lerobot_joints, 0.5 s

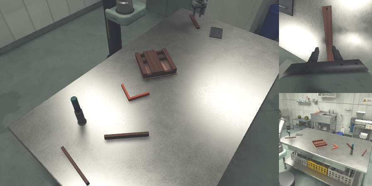R joints -24 48 13 77 -12 56 85, 566 333 53, 1 0 -100, -70 -71 0, 44. Torso joints 429. Base. Camera 1244 -1266 933, -42 51 -75, 77 64 0
{"j1.pos": -24.5, "j2.pos": 47.9, "j3.pos": 13.0, "j4.pos": 77.4, "j5.pos": -11.9, "j6.pos": 55.7, "j7.pos": 84.7, "grip.pos": 40, "t1.pos": 429.3, "forward.pos": 0.0, "left.pos": 0.0, "turn_left.pos": 0.0}

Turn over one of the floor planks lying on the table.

{"j1.pos": -27.2, "j2.pos": 51.6, "j3.pos": 12.7, "j4.pos": 69.4, "j5.pos": -11.7, "j6.pos": 60.1, "j7.pos": 85.8, "grip.pos": 40, "t1.pos": 429.3, "forward.pos": 0.0, "left.pos": 0.0, "turn_left.pos": 0.0}
